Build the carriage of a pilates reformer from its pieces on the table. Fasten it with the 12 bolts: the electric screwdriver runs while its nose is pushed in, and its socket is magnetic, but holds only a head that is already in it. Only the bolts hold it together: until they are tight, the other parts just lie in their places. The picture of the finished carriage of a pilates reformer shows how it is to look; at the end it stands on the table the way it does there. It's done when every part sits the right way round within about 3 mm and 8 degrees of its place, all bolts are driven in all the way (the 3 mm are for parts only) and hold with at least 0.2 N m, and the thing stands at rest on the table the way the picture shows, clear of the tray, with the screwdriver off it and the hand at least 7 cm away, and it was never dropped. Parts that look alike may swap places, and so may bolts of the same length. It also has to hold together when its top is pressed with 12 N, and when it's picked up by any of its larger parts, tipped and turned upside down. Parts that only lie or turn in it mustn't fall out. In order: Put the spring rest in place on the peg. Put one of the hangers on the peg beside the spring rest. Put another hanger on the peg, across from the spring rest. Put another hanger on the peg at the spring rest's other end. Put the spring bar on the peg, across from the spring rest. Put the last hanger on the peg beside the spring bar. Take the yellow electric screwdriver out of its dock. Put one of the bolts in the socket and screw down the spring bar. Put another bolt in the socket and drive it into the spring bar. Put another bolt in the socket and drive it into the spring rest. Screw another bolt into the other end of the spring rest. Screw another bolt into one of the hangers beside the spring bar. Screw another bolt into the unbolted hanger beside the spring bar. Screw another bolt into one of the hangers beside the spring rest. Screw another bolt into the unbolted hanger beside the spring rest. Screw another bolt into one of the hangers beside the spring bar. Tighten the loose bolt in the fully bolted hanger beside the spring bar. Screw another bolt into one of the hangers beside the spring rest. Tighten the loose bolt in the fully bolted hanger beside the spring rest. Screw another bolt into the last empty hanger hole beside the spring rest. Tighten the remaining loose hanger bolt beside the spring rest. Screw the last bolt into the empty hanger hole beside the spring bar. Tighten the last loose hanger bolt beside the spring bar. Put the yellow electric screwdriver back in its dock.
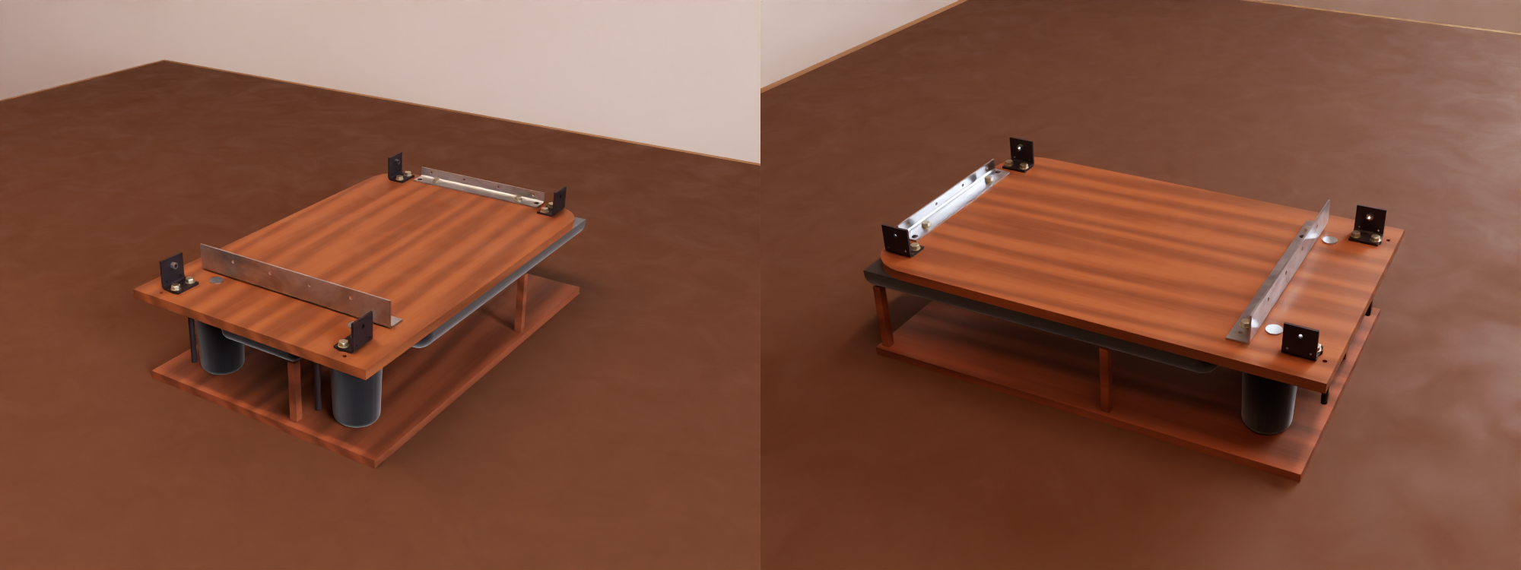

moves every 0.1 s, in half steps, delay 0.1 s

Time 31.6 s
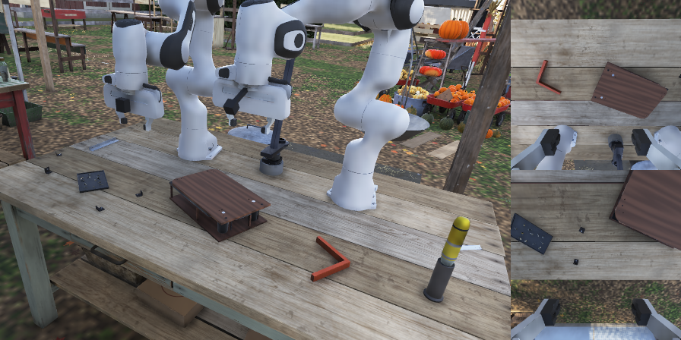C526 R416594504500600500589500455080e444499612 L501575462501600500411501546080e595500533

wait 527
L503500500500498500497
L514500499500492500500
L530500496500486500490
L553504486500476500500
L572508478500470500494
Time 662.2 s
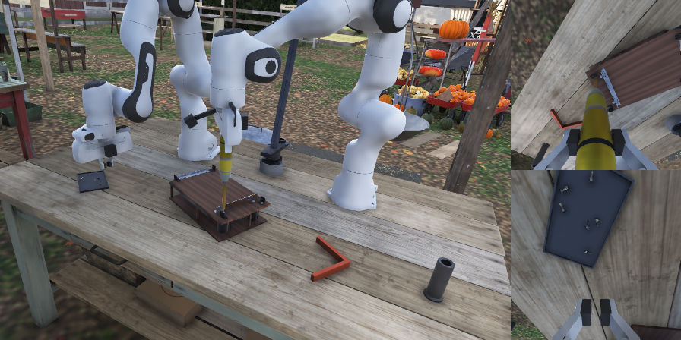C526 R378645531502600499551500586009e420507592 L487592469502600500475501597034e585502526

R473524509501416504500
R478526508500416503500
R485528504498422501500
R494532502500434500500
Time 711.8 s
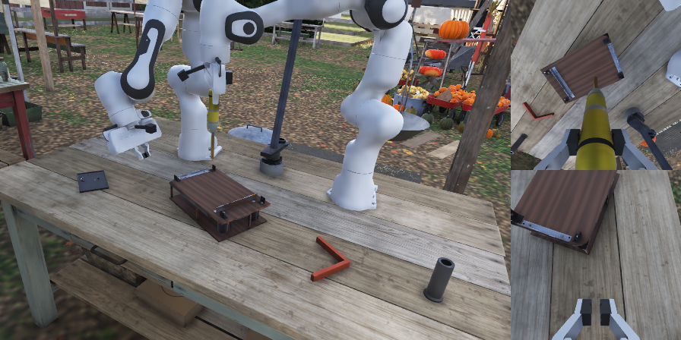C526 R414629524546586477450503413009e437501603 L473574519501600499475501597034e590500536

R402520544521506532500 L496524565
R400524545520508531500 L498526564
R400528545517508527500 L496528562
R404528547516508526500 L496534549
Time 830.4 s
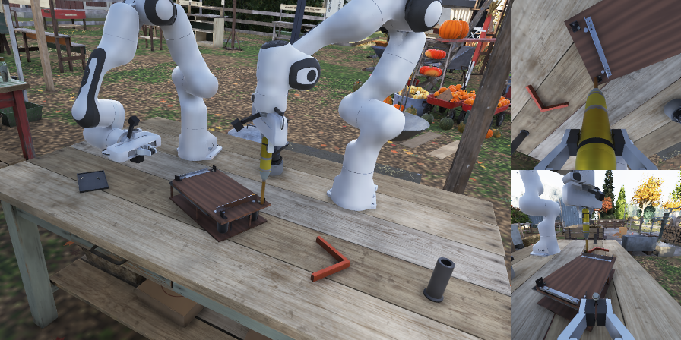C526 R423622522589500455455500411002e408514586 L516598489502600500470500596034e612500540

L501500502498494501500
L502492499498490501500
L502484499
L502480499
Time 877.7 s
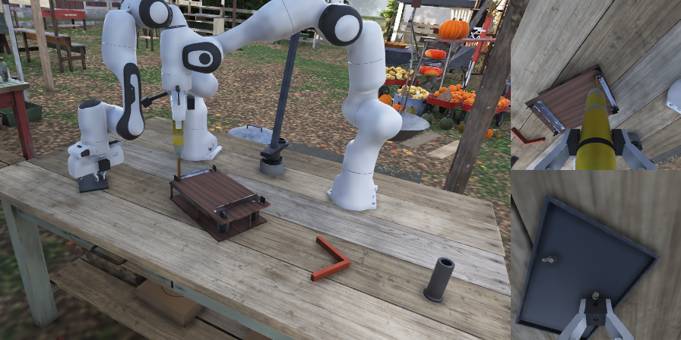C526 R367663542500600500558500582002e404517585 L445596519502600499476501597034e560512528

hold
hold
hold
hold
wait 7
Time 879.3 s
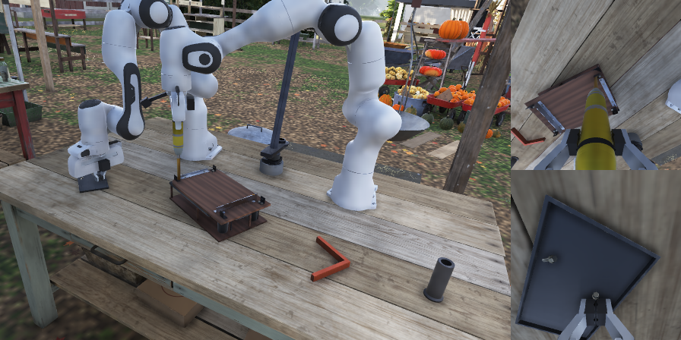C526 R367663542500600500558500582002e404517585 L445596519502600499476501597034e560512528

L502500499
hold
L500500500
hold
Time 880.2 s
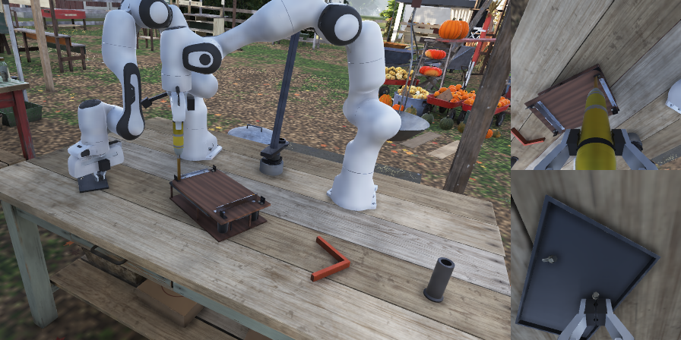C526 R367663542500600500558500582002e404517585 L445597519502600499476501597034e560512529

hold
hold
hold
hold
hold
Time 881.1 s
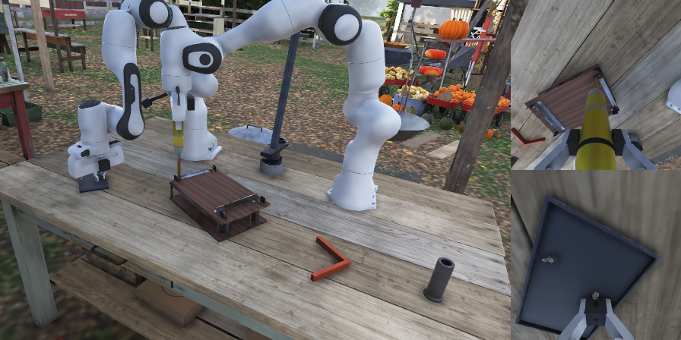C526 R367663542500600500558500582002e404517585 L445597519502600499476501597034e560512529

hold
hold
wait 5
R500498500
R500490500
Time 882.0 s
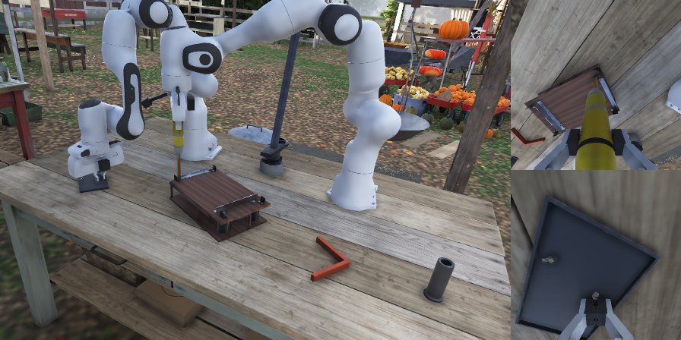C526 R367663542500600500558500582002e404517585 L445597519502600499476501597034e560512529

R500478500 L500502500
R500468500500506500500 L500504500
R500462500500516500500 L500508500
R502464499500534500500 L500510500
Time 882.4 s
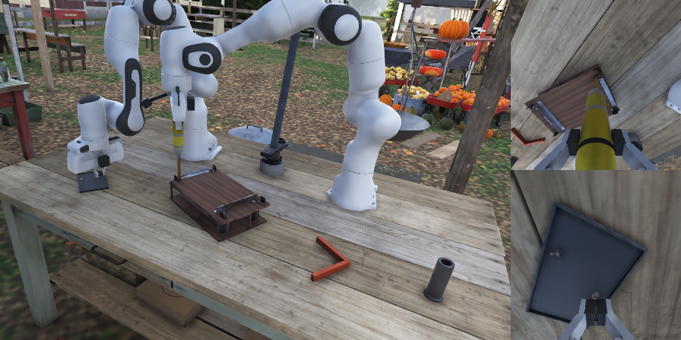C526 R367657542499600500562500578002e408513588 L445597519502600499476501597034e560512529

R504472499500550500500 L500510500
R507478499500560497500 L500510500
R507478499500564497500
R509478498500566497500 L500510500
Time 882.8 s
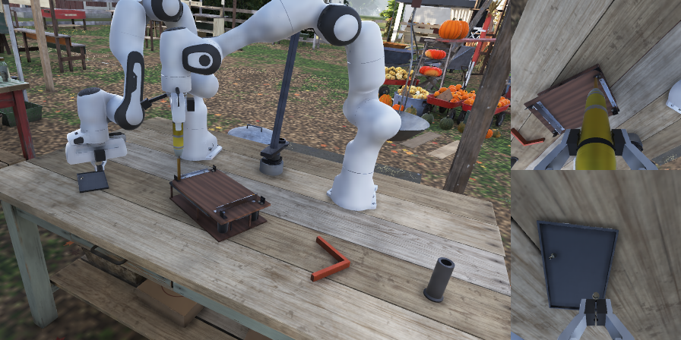C526 R368652542500600500586500551002e413510590 L445597519502600499476501597034e559512529

R512480498499564496500
R513482497498564494500 L500512500
R514482499499564493500
R514482499501564492500
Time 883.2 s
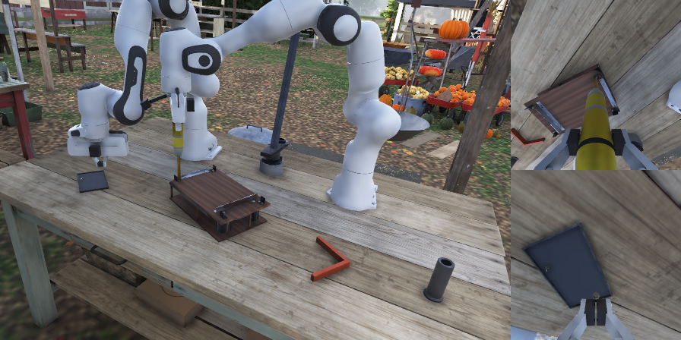C526 R370648542503600498600497504002e417508592 L445598519502600499476501597034e559512528

R515482496501564489500
R516480495500562487500
R516480495501562486500 L500510500
R518480493502562483500
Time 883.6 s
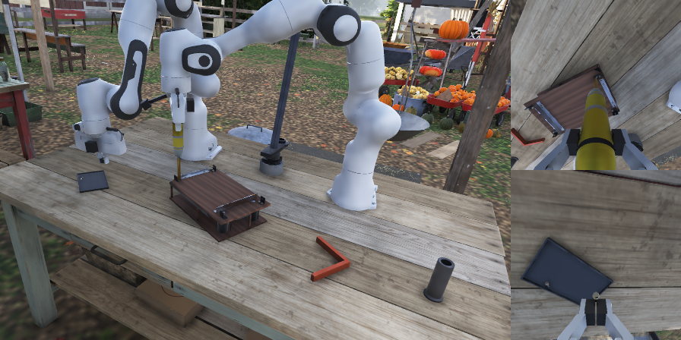C526 R374644541510599495590489458002e421506594 L445598519502600499476501597034e559512528

R521482494503560482500
R522480495502558480500
R522480495504558476500
R522480495503558472500
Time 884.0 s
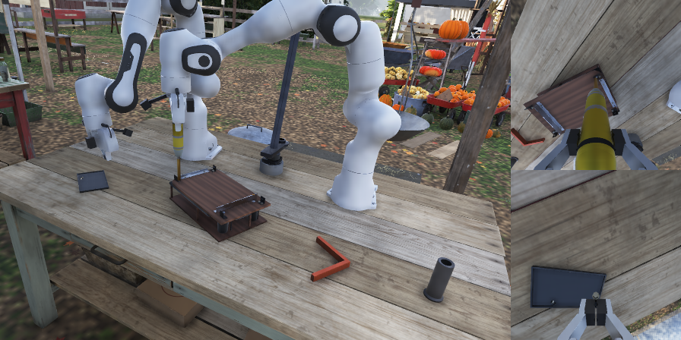C526 R378640540520597490560480422002e424504597 L445598519502600499476501597034e559512528

R522480492503556469500
R525480493505552465500
R527478491505548462500
R528478490506546459500
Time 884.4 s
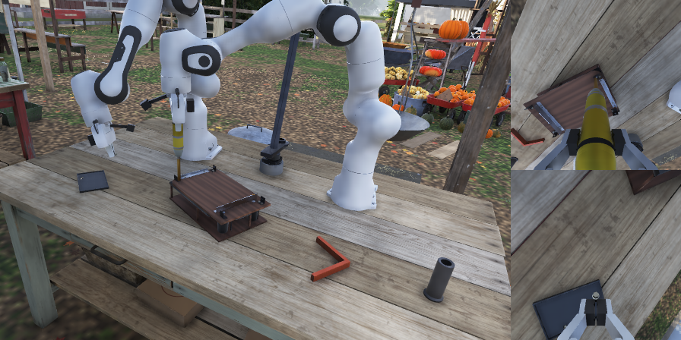C526 R384635538539590481512474404002e426503600 L445598519502600499476501597034e559512528

R531478490505542455500
R532478492504538451500
R532478489504534448500
R535478490502526445500
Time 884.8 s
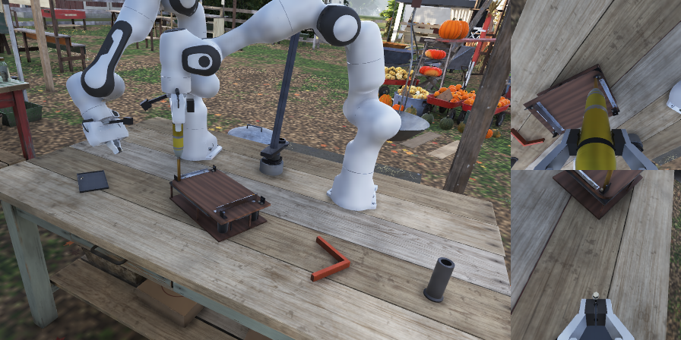C526 R390631536557577471479479404002e425503601 L445598519502600499476501597034e559512528

R535478490499522442500
R535478490495516440500
R537480488491512438500
R537482488485508440500
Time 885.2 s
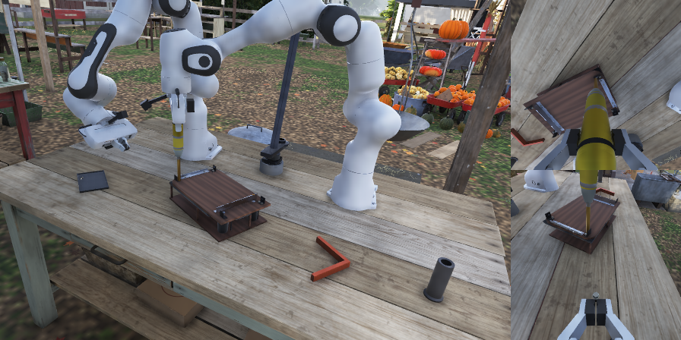C526 R398626534578549461459492409002e419505598 L445598519502600499475501597034e559512528

R534484488482504443500
R531486488483502450500
R527492489483500457500
R522496490487500472500 L500502500501494502500
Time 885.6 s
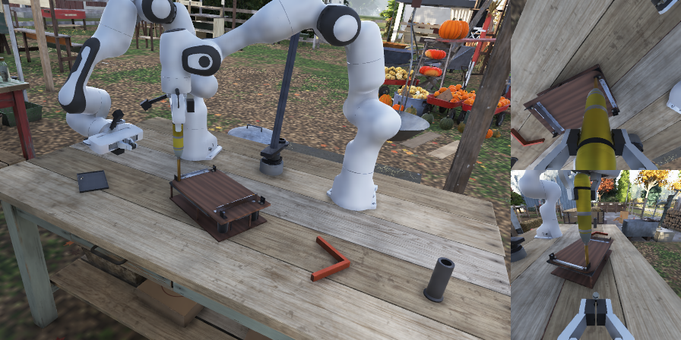C526 R405623531588512455455500411002e408512591 L445598519502600499476501597034e559512528

R518500493492500483500 L500494500501490502500
R510500497 L501486502498492501500
L500480503498496501500
L500478500
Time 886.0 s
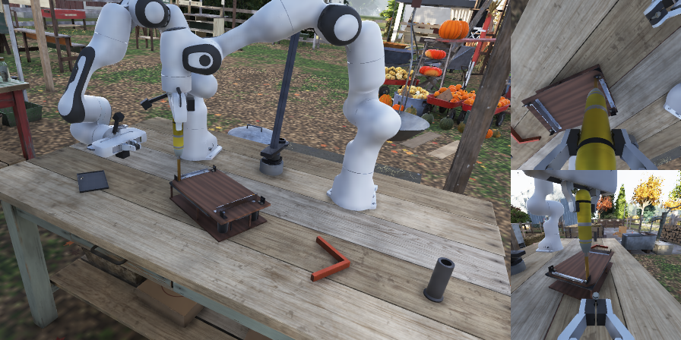C526 R408623530589500455455500411002e403516588 L445597519502600499471502596034e559512529

hold
hold
hold
hold
hold
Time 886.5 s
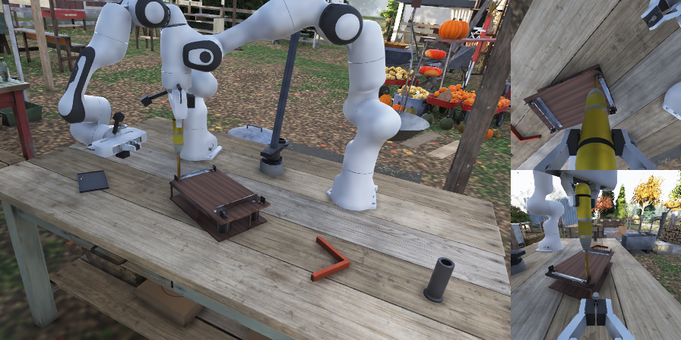C526 R408623530589500455455500411002e403516588 L445595519501600499470501595034e560512529

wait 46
L501498504
L502498509
L497496513
L492496512
L489498509
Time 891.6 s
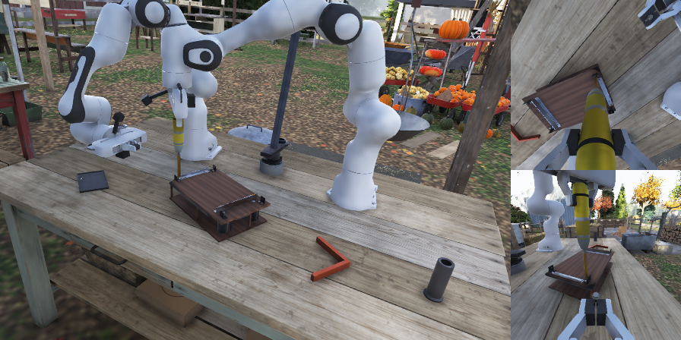C526 R408623530589500455455500411002e403516588 L445595521501600499470502595034e560512529

L488502504
hold
L497500500
L500502500
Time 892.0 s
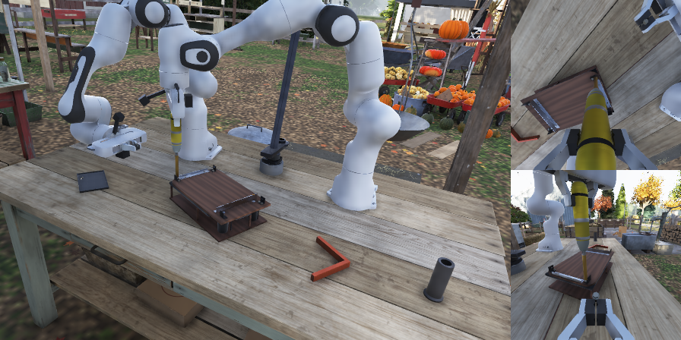C526 R408623530589500455455500411002e403516588 L443595521501600499470502595034e558513529

L500506500
L500506500
L500504500
L500504500
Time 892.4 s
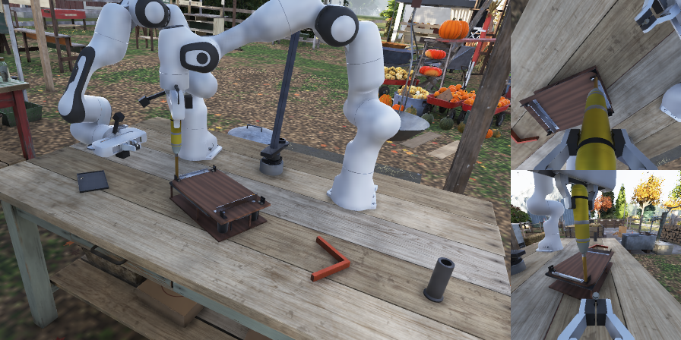C526 R408623530589500455455500411002e403516588 L443596521501600499470501595034e558513529

L500506500
L502508499
L502508499
hold
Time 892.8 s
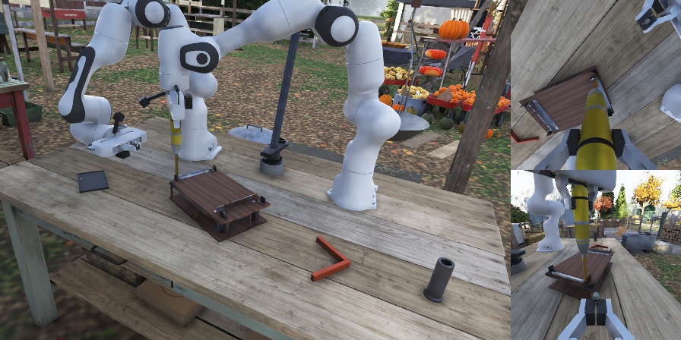C526 R408623530589500455455500411002e403516588 L443597521501600499470501595034e558513529

L500508500
hold
L501510502
hold
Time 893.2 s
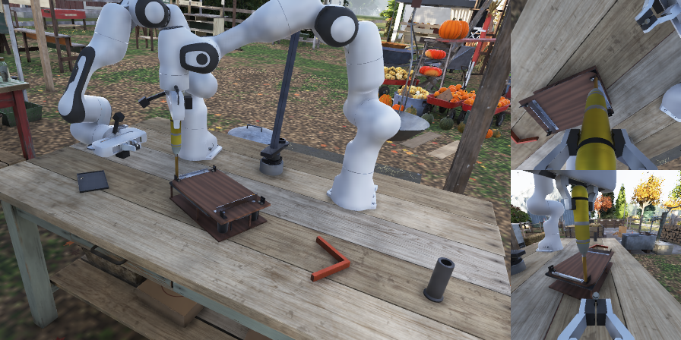C526 R408623530589500455455500411002e403516588 L443597521501600499470501595034e558513529

L502510499
hold
L500508500
L500510500
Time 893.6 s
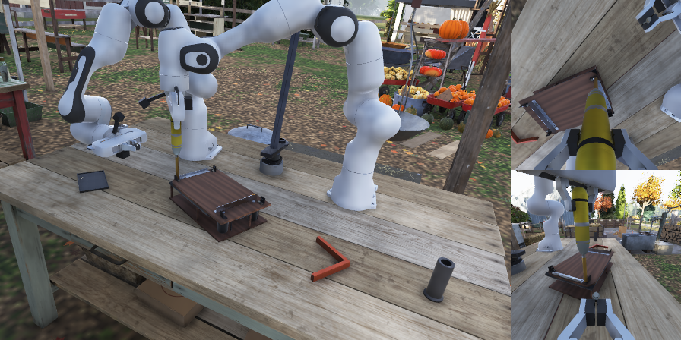C526 R408623530589500455455500411002e403516588 L443597521502600499470501595034e558513529

hold
hold
L501510502
hold
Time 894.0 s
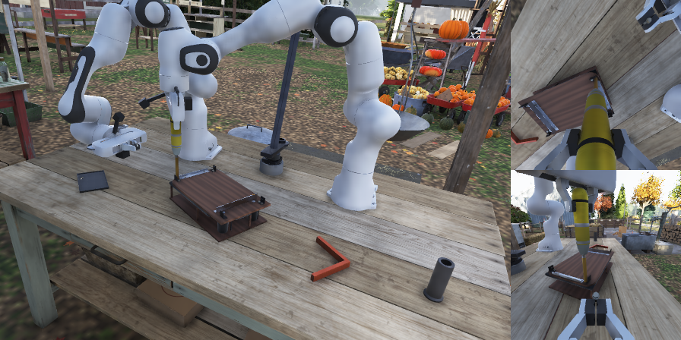C526 R408623530589500455455500411002e403516588 L443598521501600499470501595034e558513529

L501510502
hold
hold
hold
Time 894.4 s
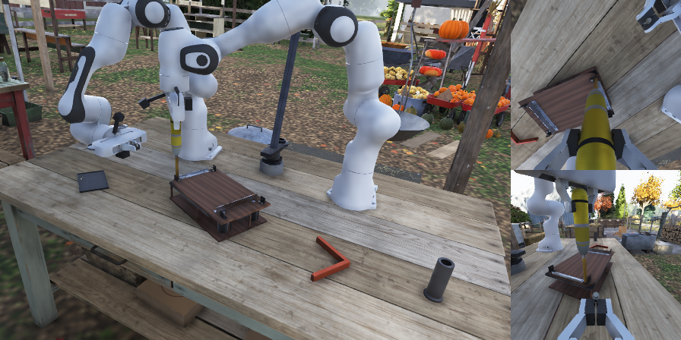C526 R408623530589500455455500411002e403516588 L443598522501600498470502595034e558513529

hold
hold
hold
hold
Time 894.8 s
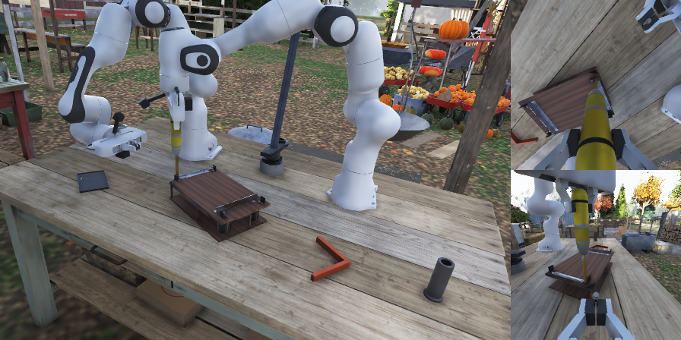C526 R408623530589500455455500411002e403516588 L443598522501600498470502595034e558513529

hold
hold
hold
hold
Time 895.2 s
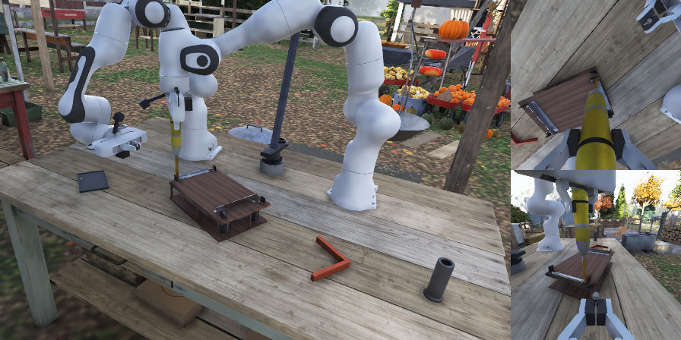C526 R408623530589500455455500411002e403516588 L443598521501600499469501595034e558513529

hold
hold
hold
hold
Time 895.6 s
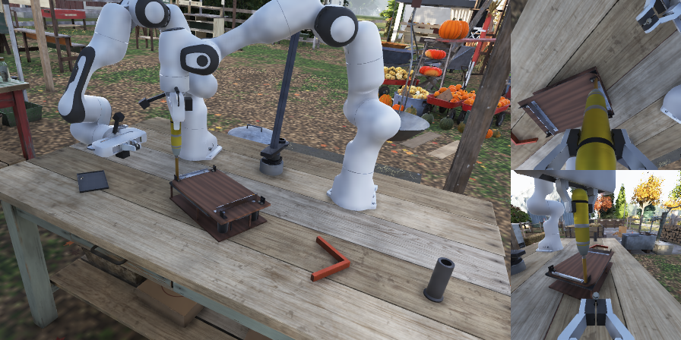C526 R408623530589500455455500411002e403516588 L443598521501600499470502595034e558513529

L503508500502500499500
L503504500502496499500
L503496500502490499500
L501488502
L500482500
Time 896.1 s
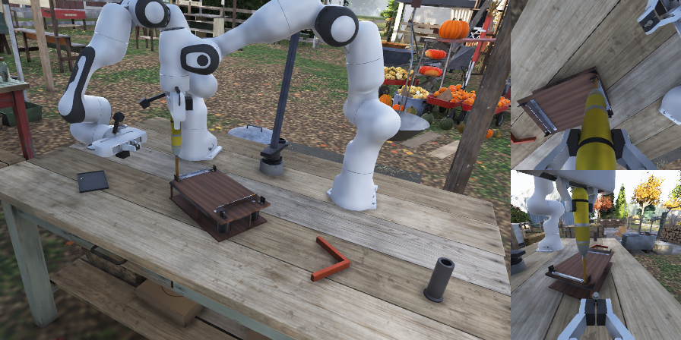C526 R408623530589500455455500411002e403516588 L443597521501600499467501594034e558513529

L500480500
hold
hold
hold
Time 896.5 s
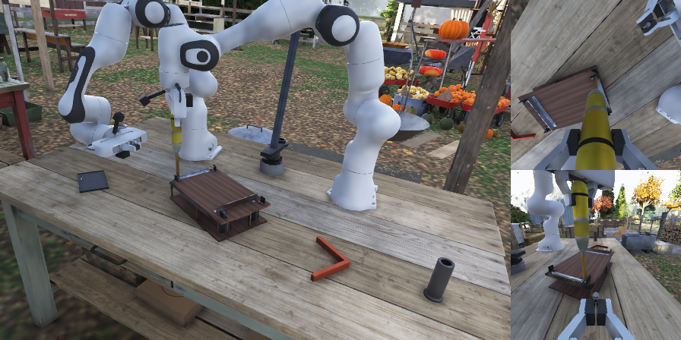C526 R408623530589500455455500411002e403516588 L443595521501600499466501594034e559513529

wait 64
R502498499 L500496500
R512494493 L498484501
R527486483 L498468501
R551480471 L500444500
R572476462 L503426497
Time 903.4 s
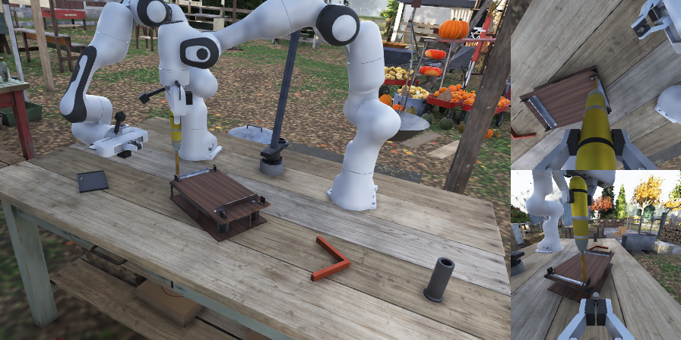C526 R411621528589500455455500411002e405515588 L443592522501600499466501594034e559512529

R590478455 L516414485500502500500
R598484449 L535420470500504500500
R602490445 L556434452500506500500
R602498445 L572452442500506500500
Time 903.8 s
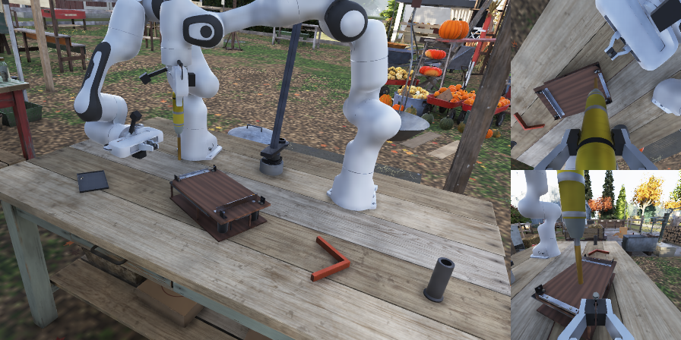C526 R429617519589500455455500411002e414511588 L446576518501600499467501595034e565509530

R601504447 L581468435500506500500
R598510449 L584478432500506500500
R588516457500502500500 L579486439500506500500
R581520463 L568490447500504500500
